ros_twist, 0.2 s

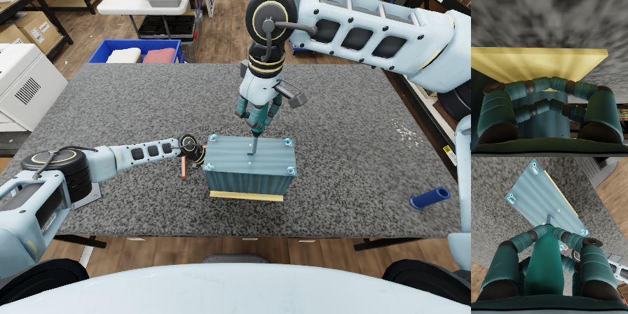R 434 -50 1107, 5 0 -100, -70 71 -3, 5, tips 22 -11 128, 19 11 128, -19 4 126, -19 -8 127. L 463 21 775, -5 -67 -74, 100 -6 0, 0, tips 19 6 108, 19 -6 107, -19 -6 108, -19 6 108. Base. Head 0 58. Camera 122 0 1437, 53 0 -85, 0 -100 0

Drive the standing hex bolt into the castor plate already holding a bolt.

right_twist: {linear: {x: 0.000, y: 0.000, z: 0.000}, angular: {x: -0.01, y: -0.01, z: 0.00}}
right_gripper: {position: 0.000}
right_thumb: {thumb_x: 0.000, thumb_y: 0.000, thumb_z: 0.000}
right_index: {index_x: 0.000, index_y: 0.000, index_z: 0.000}
right_middle: {middle_x: 0.000, middle_y: 0.000, middle_z: 0.000}
right_ring: {ring_x: 0.000, ring_y: 0.000, ring_z: 0.000}
left_twist: {linear: {x: 0.000, y: 0.000, z: 0.000}, angular: {x: 0.00, y: 0.00, z: 0.00}}
left_gripper: {position: 0.000}
left_thumb: {thumb_x: 0.000, thumb_y: 0.000, thumb_z: 0.000}
left_index: {index_x: 0.000, index_y: 0.000, index_z: 0.000}
left_middle: {middle_x: 0.000, middle_y: 0.000, middle_z: 0.000}
left_ring: {ring_x: 0.000, ring_y: 0.000, ring_z: 0.000}
cmd_vel: {linear: {x: 0.000, y: 0.000}, angular: {z: 0.00}}
head: {pan: 0.00, tilt: 0.00}
